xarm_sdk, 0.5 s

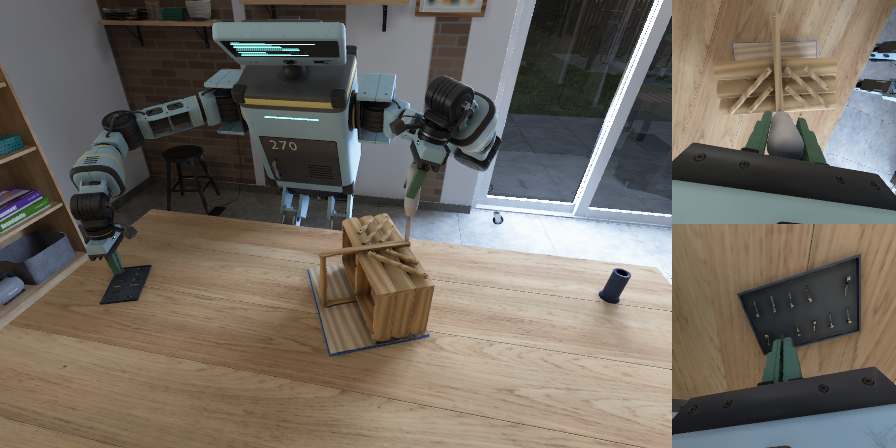R 552 -425 793, 0 0 -100, 95 32 0, 2. L 454 375 1087, 4 -26 -97, -99 -16 1, 34. Base. Camera 1213 364 1468, -82 -18 -54, -21 98 0
right.set_servo_cartesian([552.3, -424.5, 793.1, 179.9, 0.2, 108.6])
right.set_gripper_position(16)
left.set_servo_cartesian([454.3, 374.7, 1086.9, 179.6, -15.0, -80.5])
left.set_gripper_position(260)
base.move(0.0, 0.0, 0.0)

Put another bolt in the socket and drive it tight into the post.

right.set_servo_cartesian([552.3, -424.7, 793.1, 179.9, 0.2, 108.6])
right.set_gripper_position(33)
left.set_servo_cartesian([452.0, 373.3, 1086.7, 179.6, -15.1, -80.5])
left.set_gripper_position(183)
base.move(0.1, 0.2, 0.0)
